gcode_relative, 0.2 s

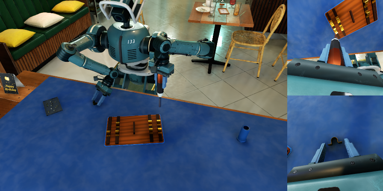R 350 -112 776, 62 -36 -70, -50 -86 0, 55. L 409 320 1046, 0 0 -100, -34 -94 0, 30. Base. Camera 1201 518 1663, -72 -26 -64, -32 95 -3

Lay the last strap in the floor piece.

T1 G91 G1 X-0.4 Y-0.8 Z5.1 A0.0 B0.0 C0.0 S55.5
T2 G91 G1 X0.0 Y0.0 Z0.0 A0.0 B0.0 C0.0 S0.0
